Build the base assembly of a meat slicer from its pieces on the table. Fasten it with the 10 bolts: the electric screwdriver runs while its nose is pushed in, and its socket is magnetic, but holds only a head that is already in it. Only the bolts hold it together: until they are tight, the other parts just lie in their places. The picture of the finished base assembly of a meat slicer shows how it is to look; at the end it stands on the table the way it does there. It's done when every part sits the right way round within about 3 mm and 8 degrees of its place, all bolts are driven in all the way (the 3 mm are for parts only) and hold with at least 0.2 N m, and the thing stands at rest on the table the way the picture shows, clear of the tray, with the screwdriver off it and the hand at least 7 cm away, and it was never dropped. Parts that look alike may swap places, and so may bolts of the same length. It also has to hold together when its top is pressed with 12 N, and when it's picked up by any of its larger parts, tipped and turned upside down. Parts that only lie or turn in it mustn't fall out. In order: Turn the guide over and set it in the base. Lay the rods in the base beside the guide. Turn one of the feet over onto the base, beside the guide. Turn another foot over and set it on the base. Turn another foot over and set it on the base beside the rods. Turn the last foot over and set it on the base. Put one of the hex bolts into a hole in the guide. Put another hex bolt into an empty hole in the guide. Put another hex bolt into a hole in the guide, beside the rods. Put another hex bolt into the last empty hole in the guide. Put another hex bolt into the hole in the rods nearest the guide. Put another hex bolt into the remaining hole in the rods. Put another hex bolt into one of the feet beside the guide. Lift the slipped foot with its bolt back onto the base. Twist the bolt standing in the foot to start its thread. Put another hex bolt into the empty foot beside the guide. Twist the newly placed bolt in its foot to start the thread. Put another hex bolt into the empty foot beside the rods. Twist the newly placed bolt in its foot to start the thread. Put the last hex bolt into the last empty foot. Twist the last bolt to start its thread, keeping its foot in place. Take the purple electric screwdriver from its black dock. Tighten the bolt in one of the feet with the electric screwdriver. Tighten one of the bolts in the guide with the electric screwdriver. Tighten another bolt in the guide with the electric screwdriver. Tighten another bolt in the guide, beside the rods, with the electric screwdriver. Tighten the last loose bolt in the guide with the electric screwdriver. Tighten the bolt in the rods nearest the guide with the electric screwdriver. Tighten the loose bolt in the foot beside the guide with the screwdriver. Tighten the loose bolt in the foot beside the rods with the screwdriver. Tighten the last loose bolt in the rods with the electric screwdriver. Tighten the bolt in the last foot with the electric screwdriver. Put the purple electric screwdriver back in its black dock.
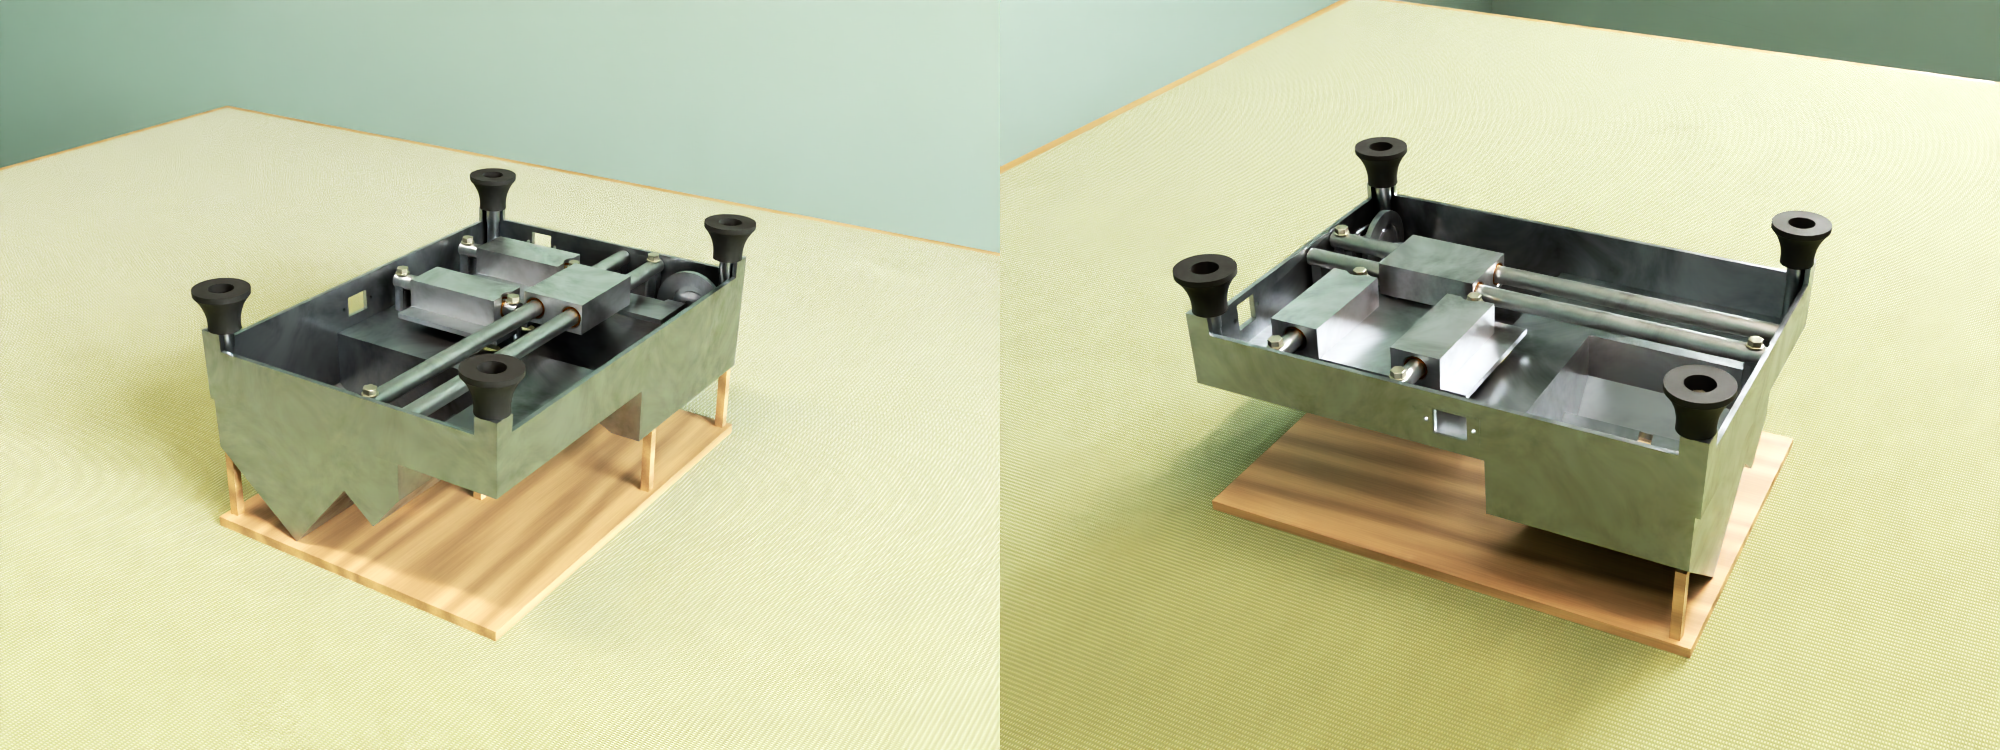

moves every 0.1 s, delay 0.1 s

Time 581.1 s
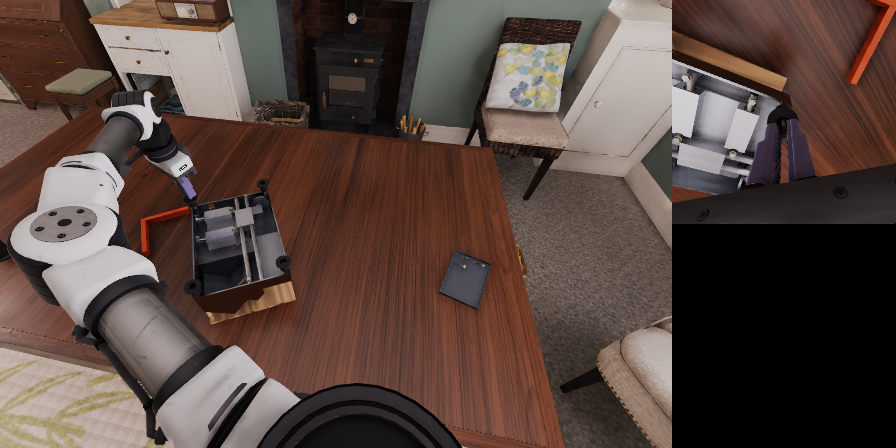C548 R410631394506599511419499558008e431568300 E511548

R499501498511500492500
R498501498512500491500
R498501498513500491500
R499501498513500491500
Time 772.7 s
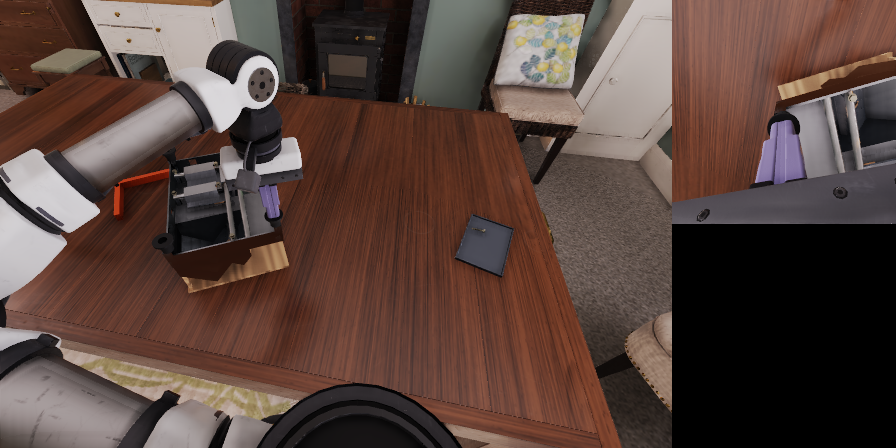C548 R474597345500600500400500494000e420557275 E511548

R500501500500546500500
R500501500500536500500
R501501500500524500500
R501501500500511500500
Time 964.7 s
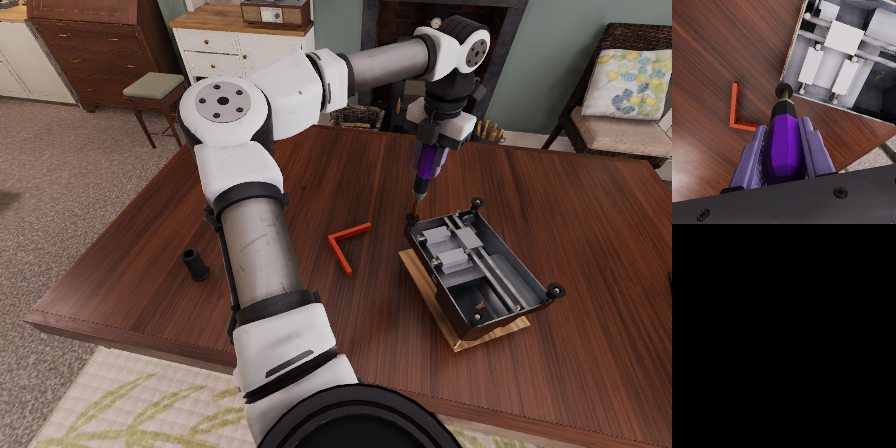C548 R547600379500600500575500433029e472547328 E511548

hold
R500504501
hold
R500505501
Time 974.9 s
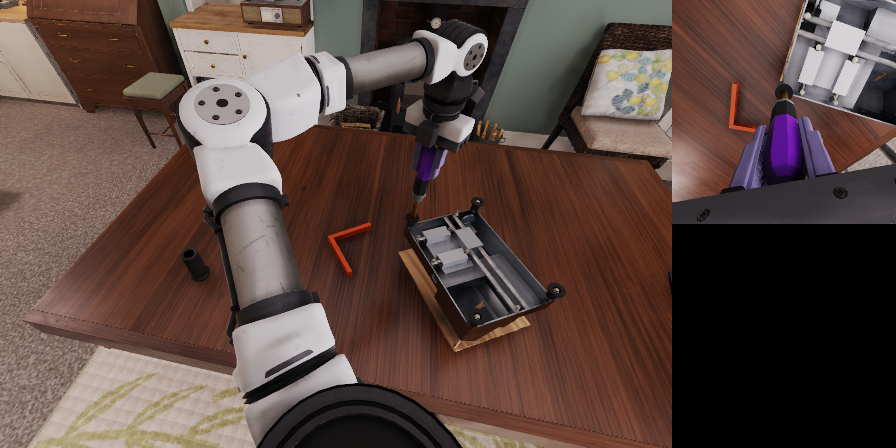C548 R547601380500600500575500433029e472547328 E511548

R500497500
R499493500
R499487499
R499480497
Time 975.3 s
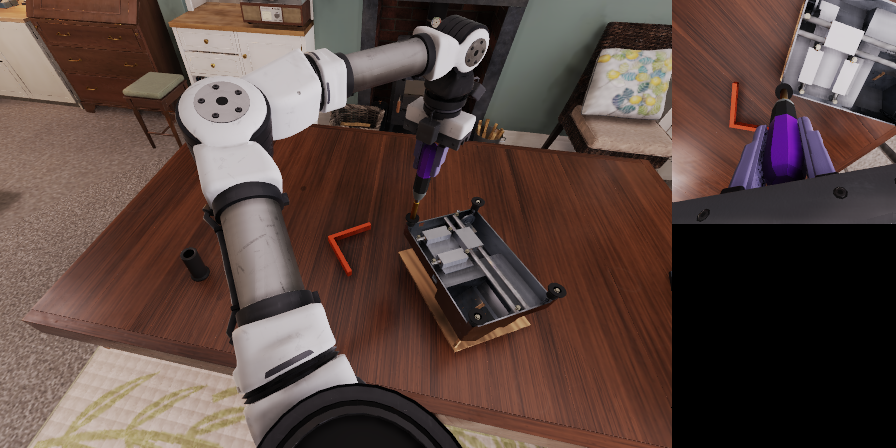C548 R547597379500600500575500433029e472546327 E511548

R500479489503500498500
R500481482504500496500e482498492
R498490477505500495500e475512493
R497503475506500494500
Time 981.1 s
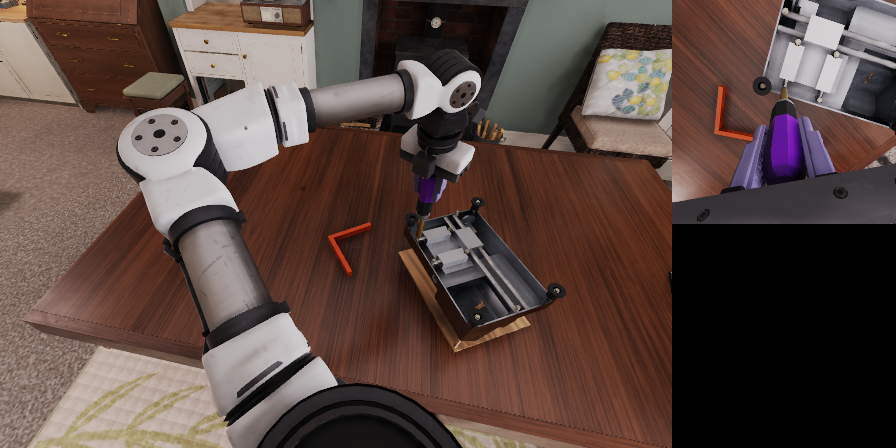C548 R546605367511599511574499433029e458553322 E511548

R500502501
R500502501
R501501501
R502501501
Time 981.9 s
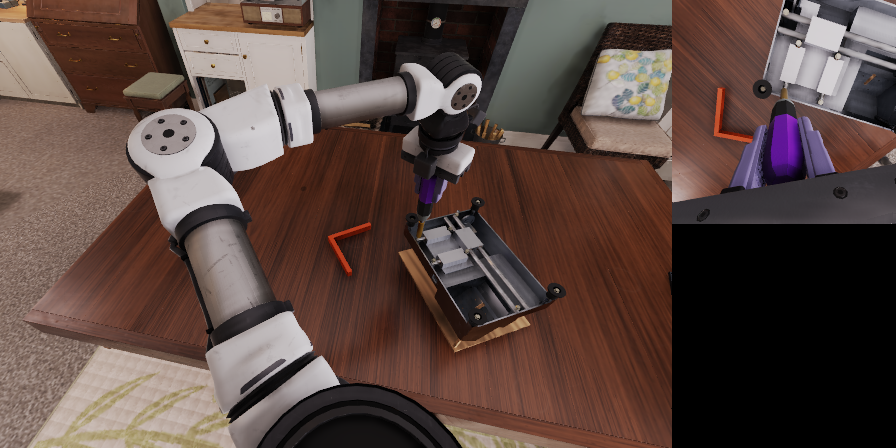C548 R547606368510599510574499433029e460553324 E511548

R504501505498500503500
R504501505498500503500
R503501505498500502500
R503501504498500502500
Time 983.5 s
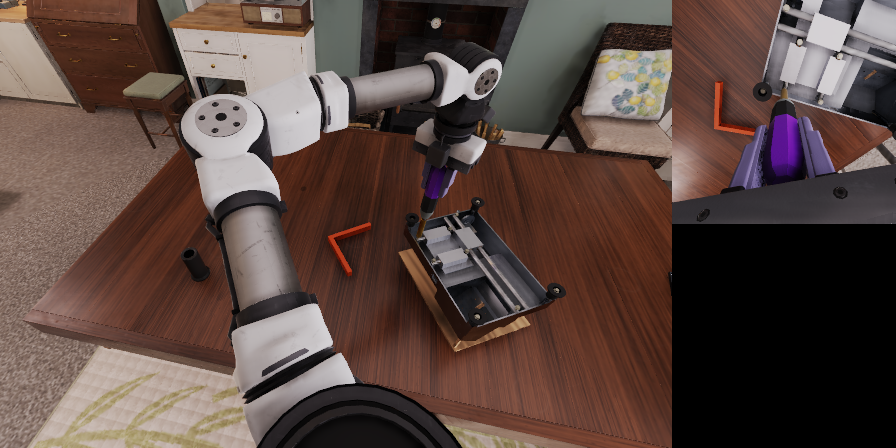C548 R551607371500600500574500433029e471552329 E511548

R499505500
hold
hold
R500504501
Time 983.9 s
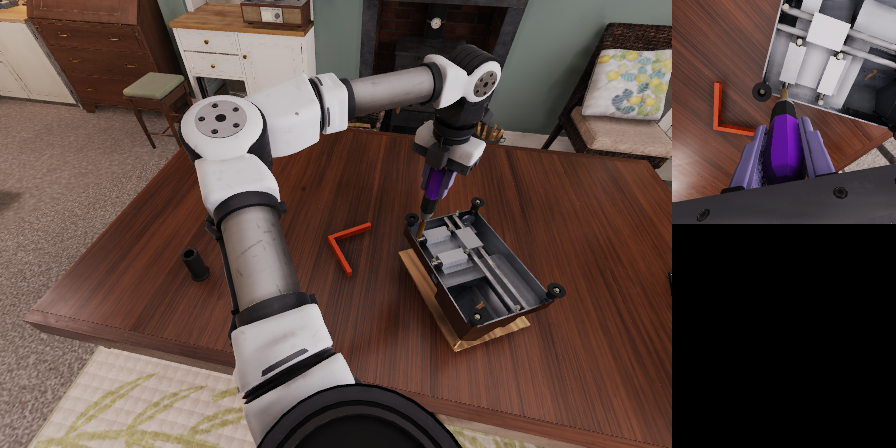C548 R551607371500600500574500433029e470552329 E511548

hold
R500504501
hold
R500505501
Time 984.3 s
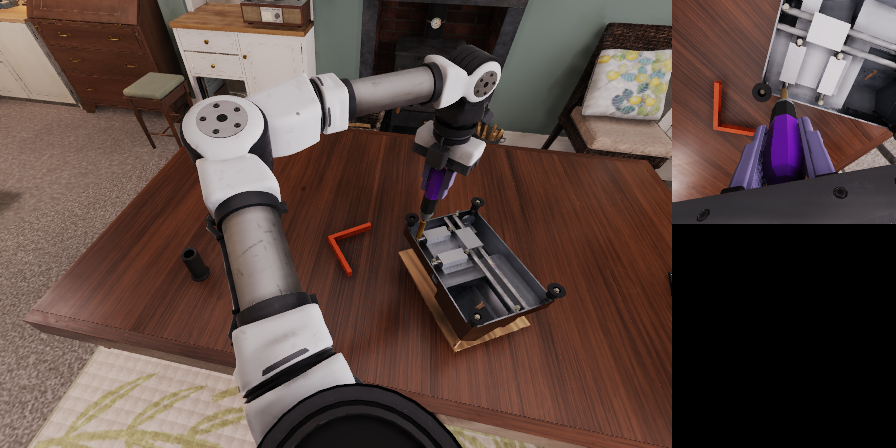C548 R551607371500600500574500433029e471553329 E511548

hold
hold
R499504501
hold
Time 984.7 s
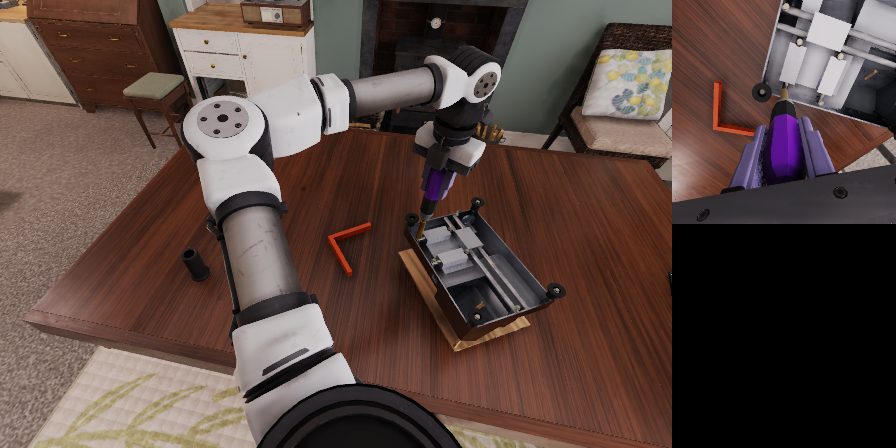C548 R551608371500600500574500433029e471553329 E511548

hold
R500505501500500500500
hold
hold
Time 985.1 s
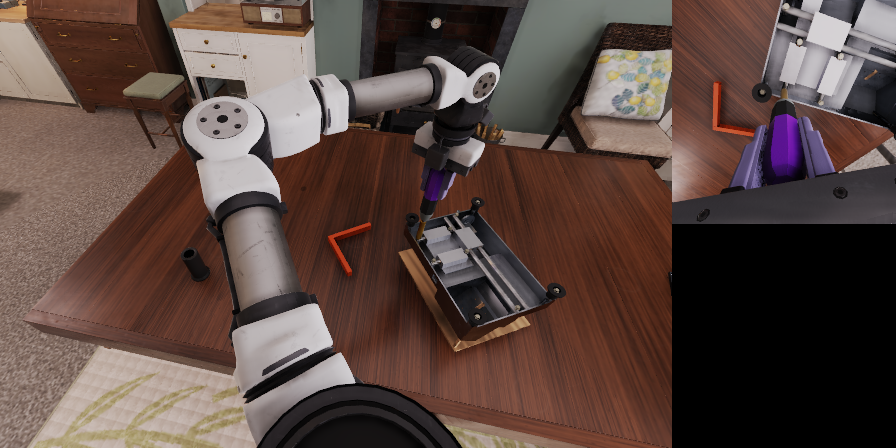C548 R551608371500600500574500433029e471553329 E511548

hold
hold
R499505500
hold
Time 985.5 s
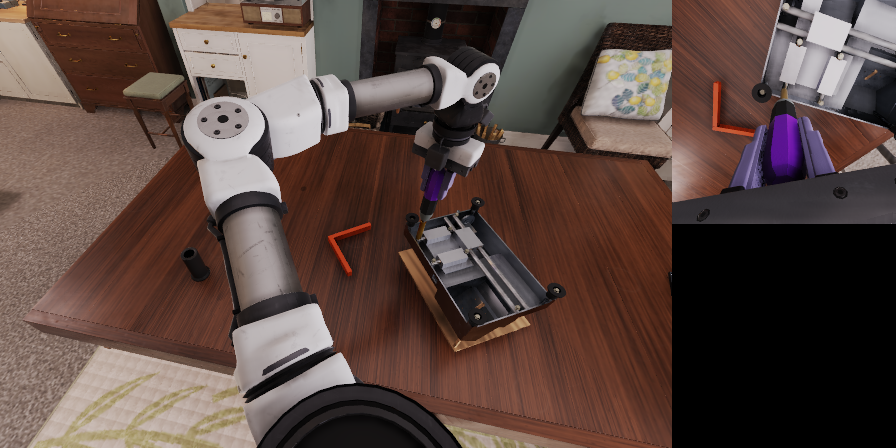C548 R551608371500600500574500433029e471553329 E511548

hold
hold
hold
R500505501
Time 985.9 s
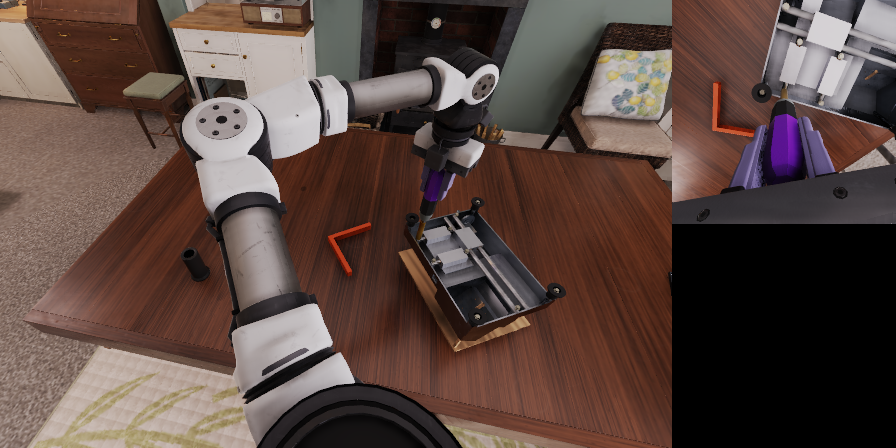C548 R551608371500600500574500433029e470553329 E511548

hold
hold
hold
R499505500
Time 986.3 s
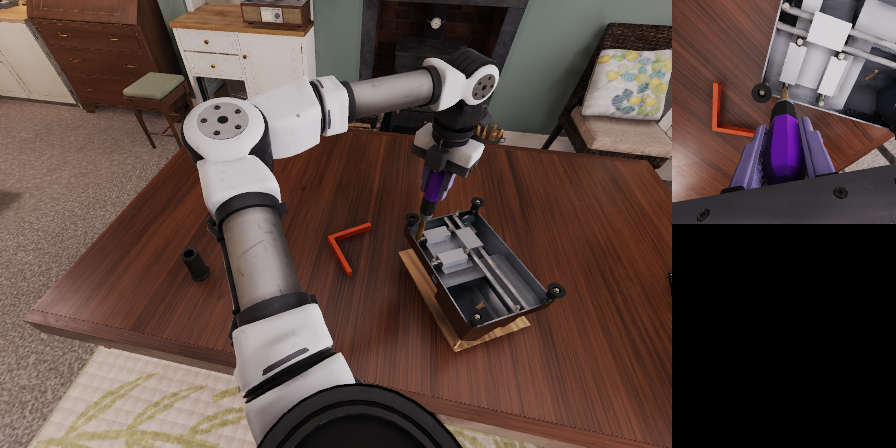C548 R551608371500600500574500433029e471553329 E511548

hold
hold
hold
hold
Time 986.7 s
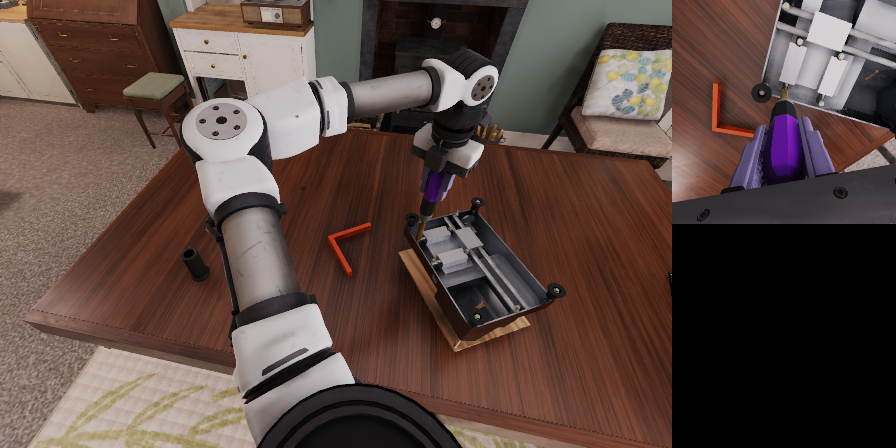C548 R551609371500600500575500434029e470553329 E511548

R500505500
hold
hold
hold
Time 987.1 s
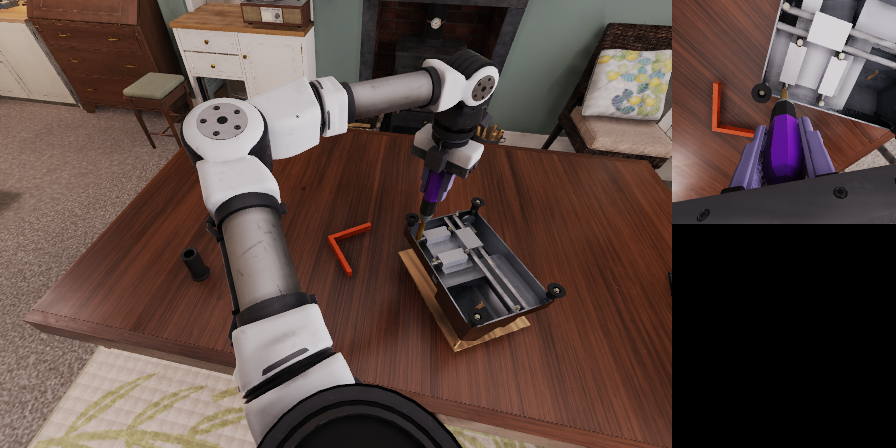C548 R551609371500600500574500433029e470553329 E511548

hold
hold
hold
hold
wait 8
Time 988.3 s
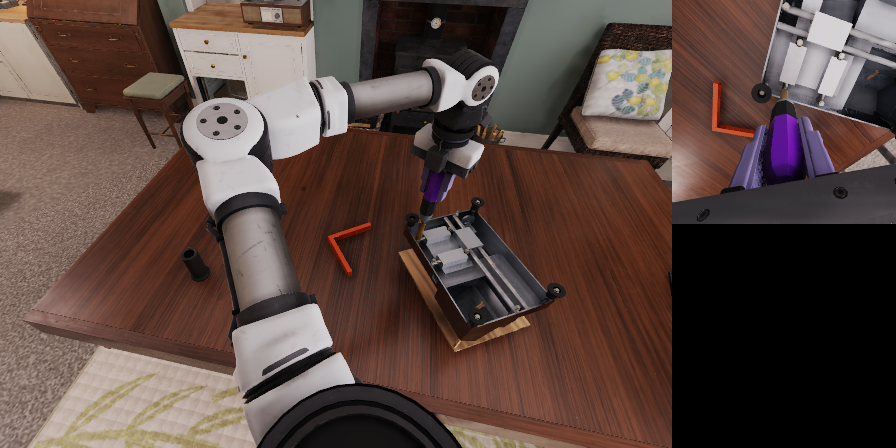C548 R551609371500600500574500433029e470553329 E511548

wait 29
R500503500
R499501500
R499497500
R499492501
R499488499
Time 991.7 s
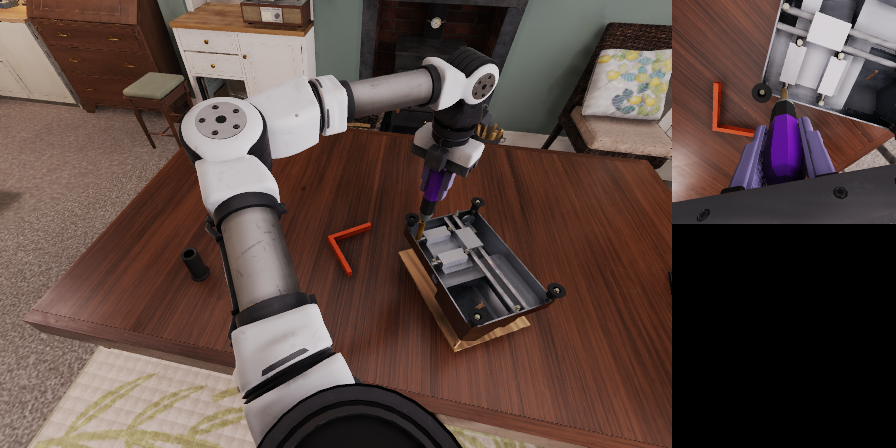C548 R551608371500600500574500433029e470553329 E511548

R499483495501500500500
R500486485503500498500
R501491472504500496500
R501497463505500495500
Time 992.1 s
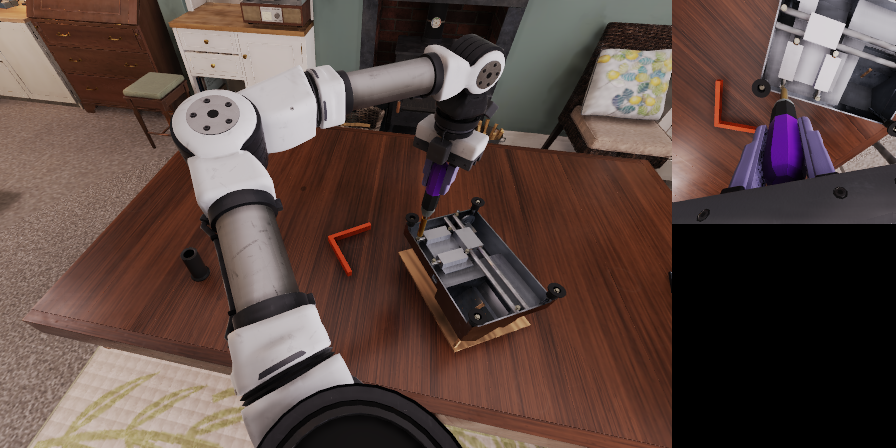C548 R551602367502600502574500433029e466549326 E511548

R501500459506500494500
R501502464505500495500e480502489
R501502475503500497500
R501502488
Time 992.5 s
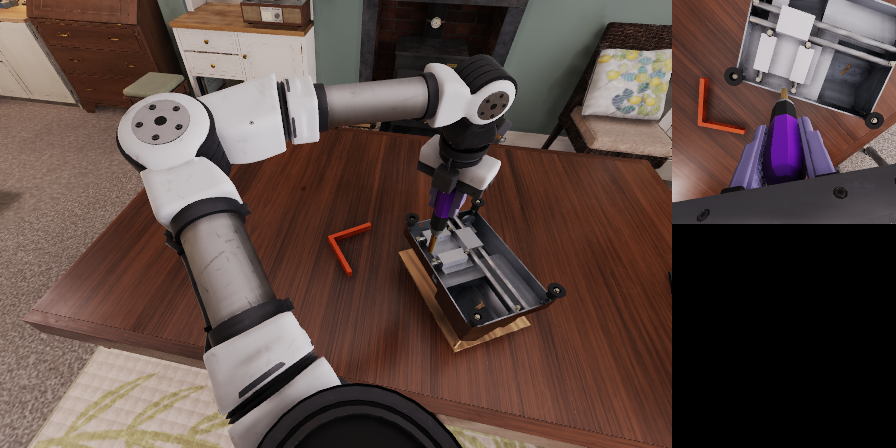C548 R551603351509599511574500433029e458549321 E511548

R501501496
hold
hold
hold
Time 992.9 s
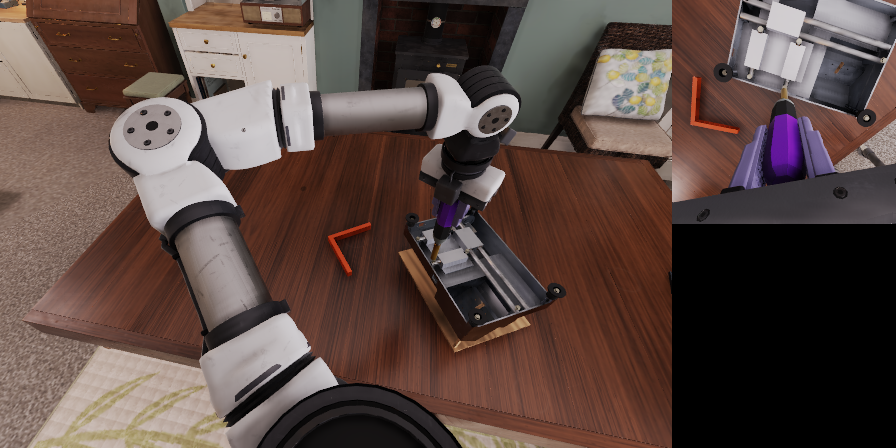C548 R551603349510599511574500433029e458549321 E511548

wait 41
R500501500
R501503500
R502505500
R501504500501500499500
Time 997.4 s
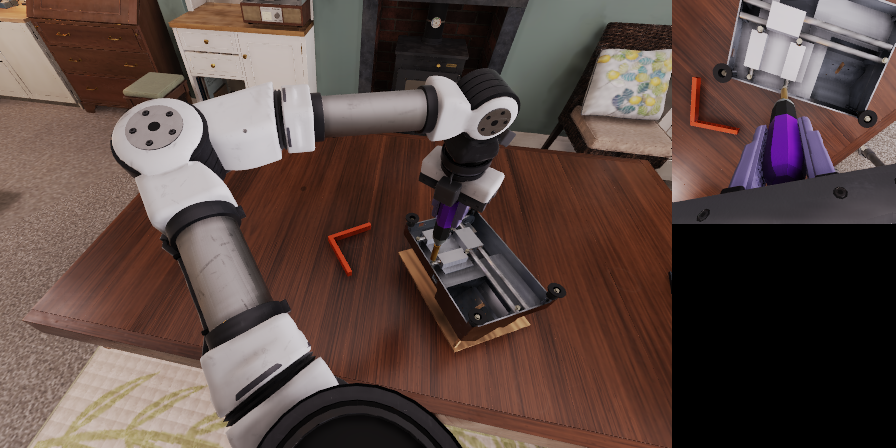C548 R552605349510599511574500433029e458550322 E511548

R501503500
R500502500
R501501501
R502502502
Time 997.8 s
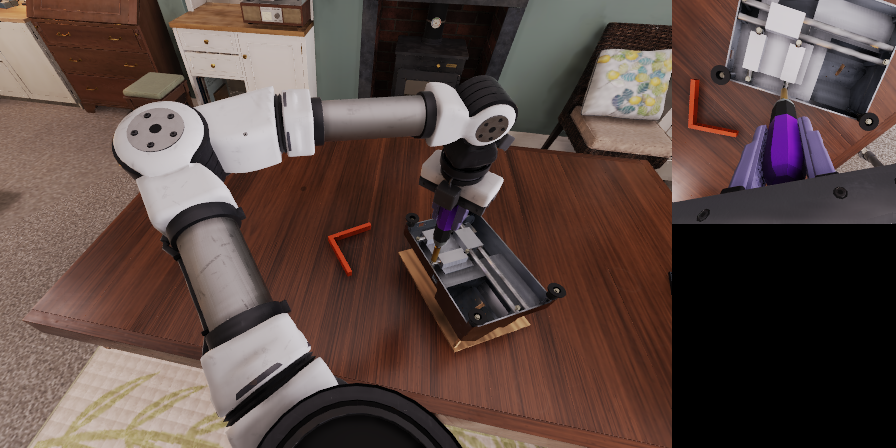C548 R552606350511599512574500433029e458551322 E511548

R502502503
R502501503500500500500
R503501504500500501500
R504501505499500502500
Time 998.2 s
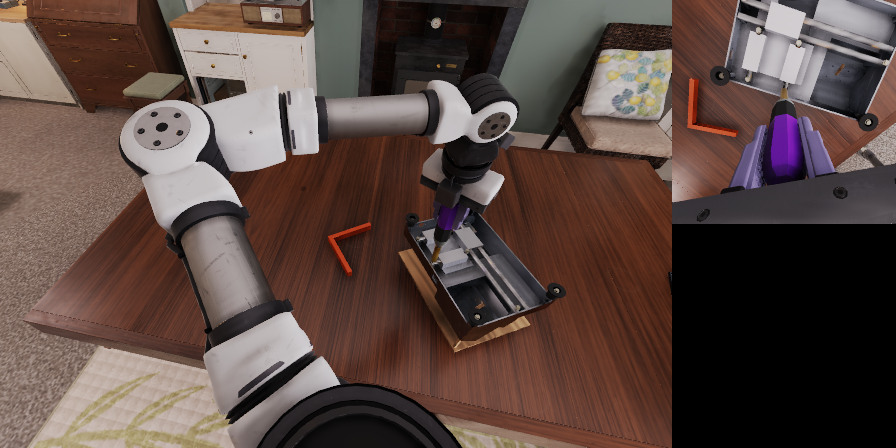C548 R553606350509599510574500433029e460550323 E511548

R504501505498500502500
R504501505498500502500
R504501505498500502500
R504501505498500502500
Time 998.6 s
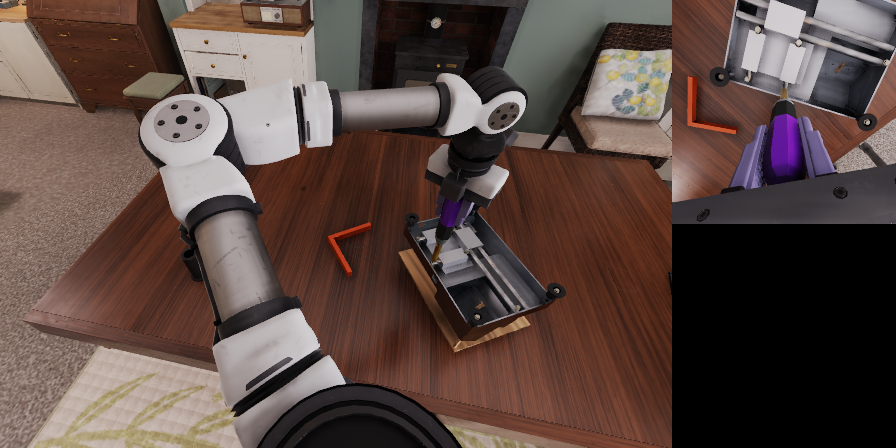C548 R555606352504600504574500433029e464550325 E511548

R503501505498500502500
R503501505498500503500
R504502504498500503500
R503503503498500502500
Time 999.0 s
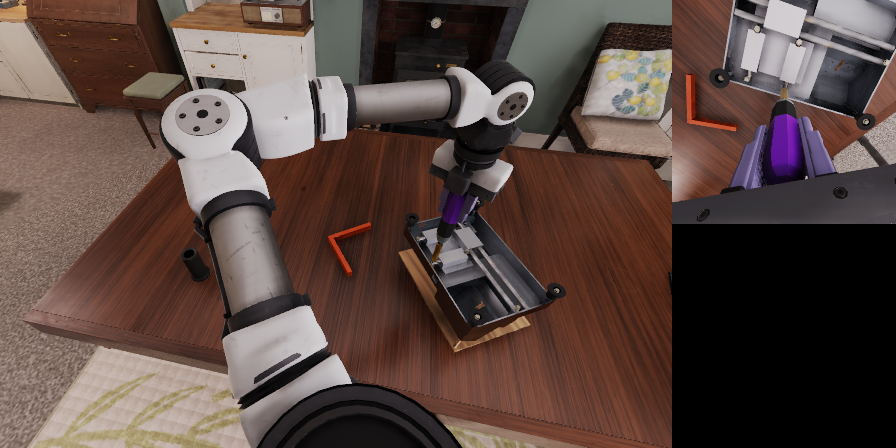C548 R556606354501600501574500433029e469550327 E511548

R501503502
R500504501
R500502500
R500503500
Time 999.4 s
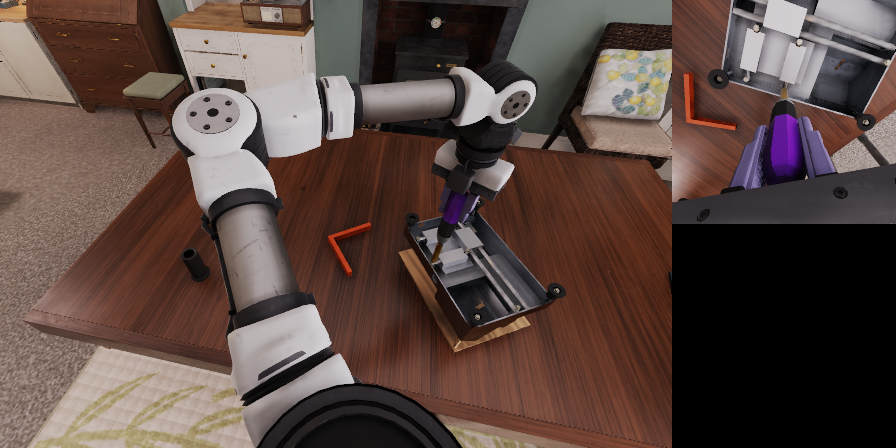C548 R556606354500600499574499433029e470550328 E511548

R500504500
R500504501
R501505500
hold
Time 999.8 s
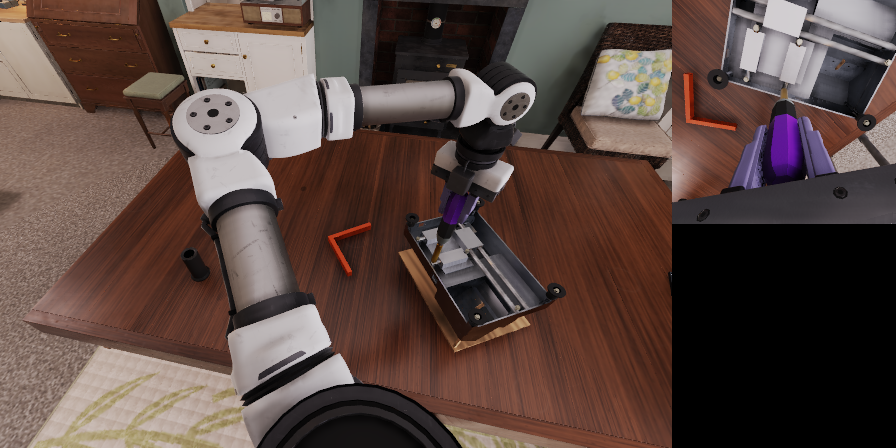C548 R556607354500600499574500433029e470550328 E511548

R500504500
hold
hold
hold
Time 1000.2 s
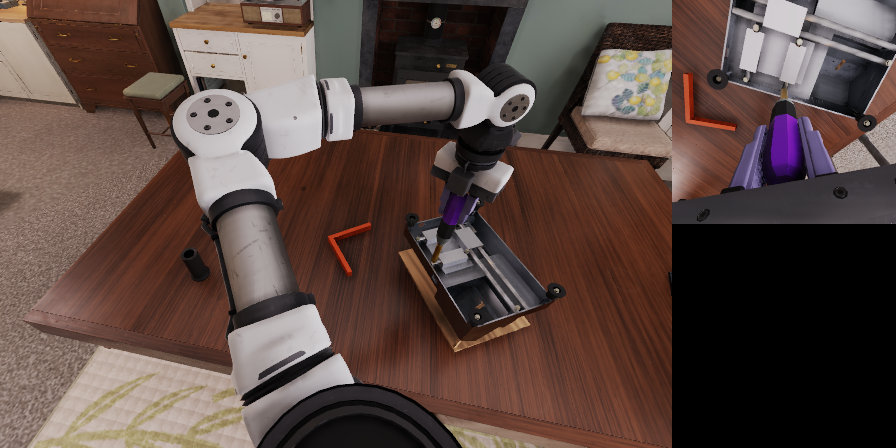C548 R556607354500600500574500433029e470550328 E511548

hold
R500504501
hold
R500504500
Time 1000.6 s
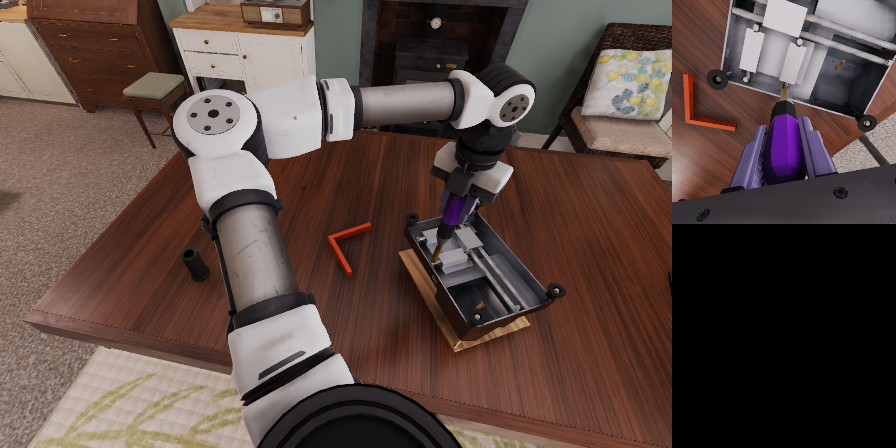C548 R556607354500600499574499433029e470550328 E511548

R500504500
R500504500
hold
R500504500
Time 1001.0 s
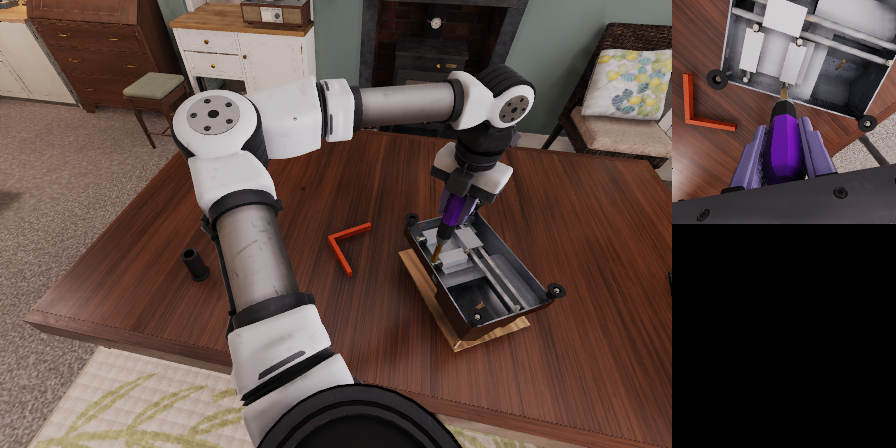C548 R556608354500600500574500433029e470550328 E511548

R500504500
hold
R500504500
hold
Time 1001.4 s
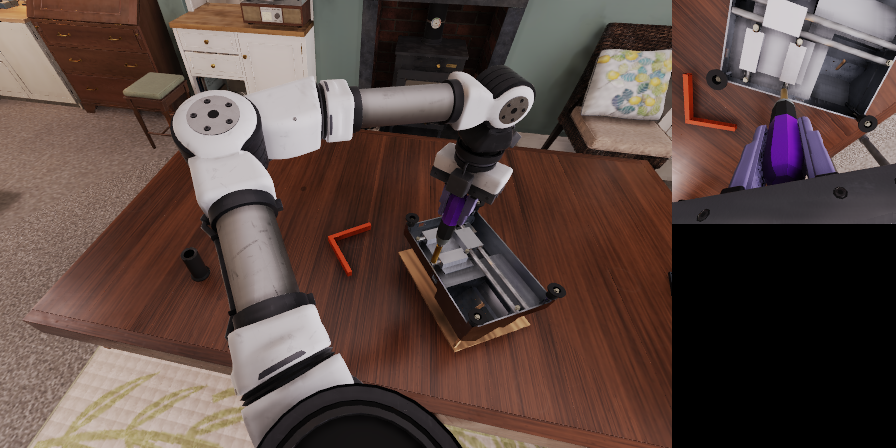C548 R556608354500600500574500433029e470551328 E511548

R500504501
hold
R500504500
R500504500
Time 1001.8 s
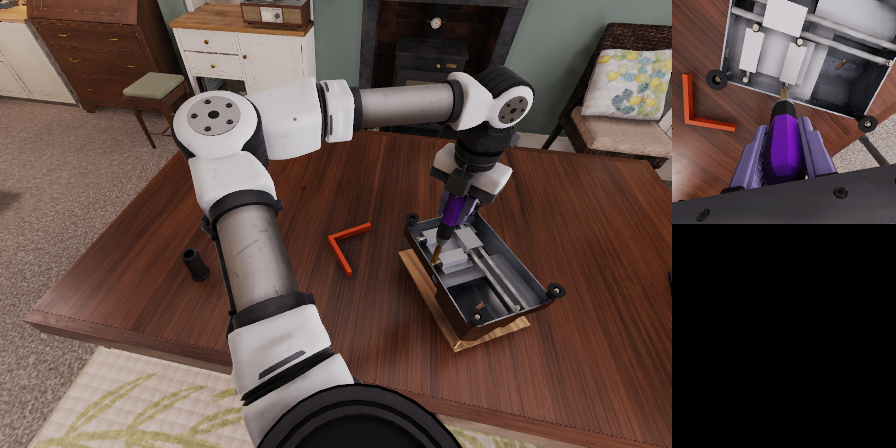C548 R556608354500600499574499433029e470551328 E511548

R500504500
hold
hold
R500504500
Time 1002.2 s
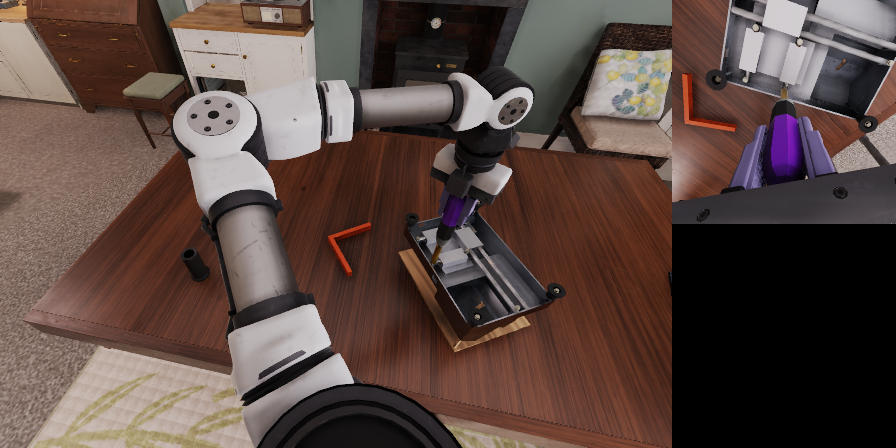C548 R556608354500600500574500433029e470551328 E511548

hold
R500504500
hold
R500504500
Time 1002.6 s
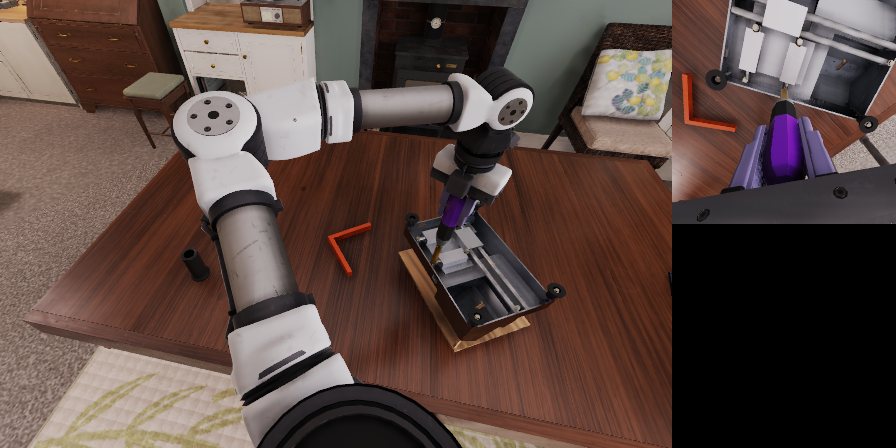C548 R556608354500600500575500433029e469551328 E511548

hold
R500504500
R500504500500500500500
hold
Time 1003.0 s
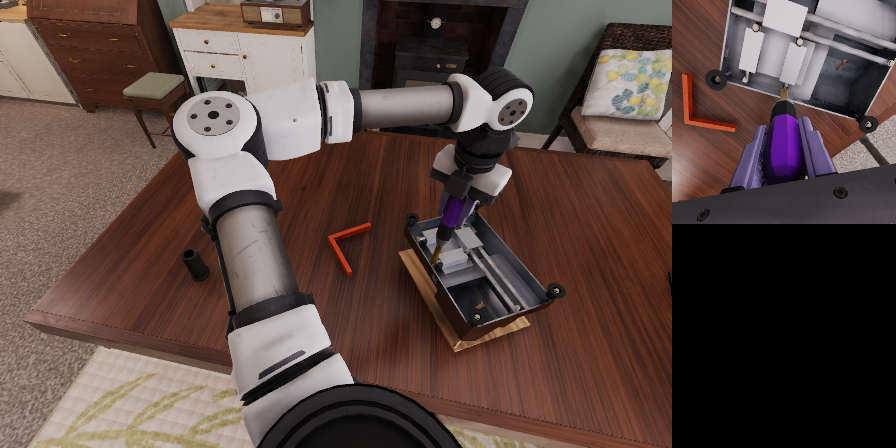C548 R556609354500600500574500433029e469551328 E511548

hold
hold
hold
hold
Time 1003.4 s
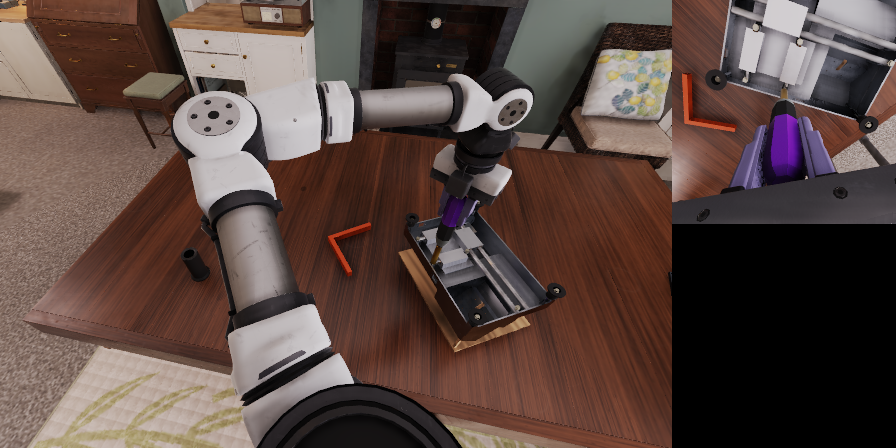C548 R556609354500600500574500433029e469551328 E511548

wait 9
R500503500
R500501500
R500498500
R500494500
R501490500
R503485500501500500500
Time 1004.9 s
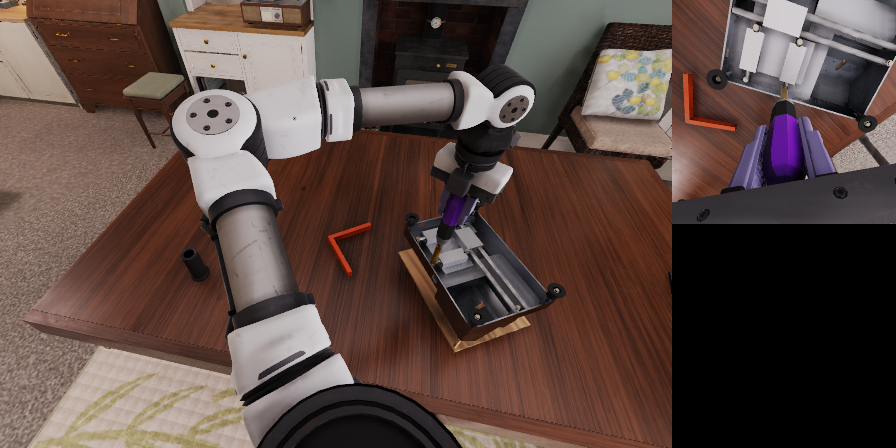C548 R556607354500600499574500433029e470550328 E511548

R510486501503500498500
R519491503504500496500
R528497504505500495500
R533500504507500494500
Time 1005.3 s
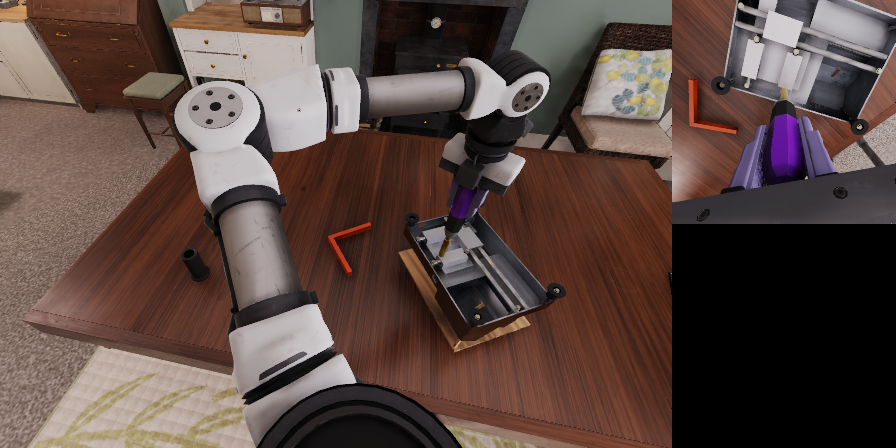C548 R562603355504600504574500433029e474548329 E511548

R528501502506500495500
R519500501504500496500
R509499501
hold
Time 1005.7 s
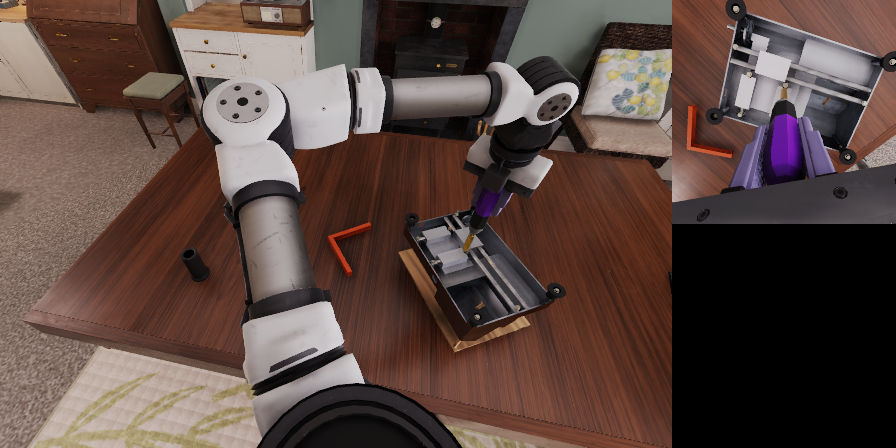C548 R572603356510599511574500433029e478548330 E511548

hold
R500499500
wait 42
R500501500
R500503500
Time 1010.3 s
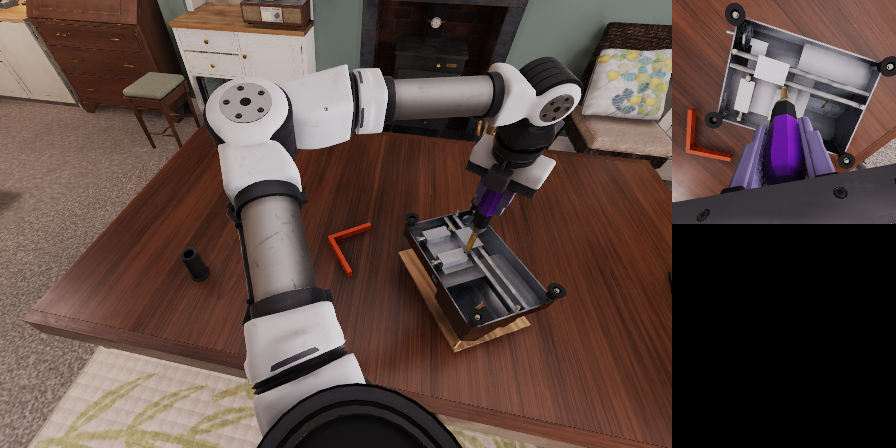C548 R573604356510599511574500433029e478548331 E511548

R500504499
R500504499
R499504500
R499503500
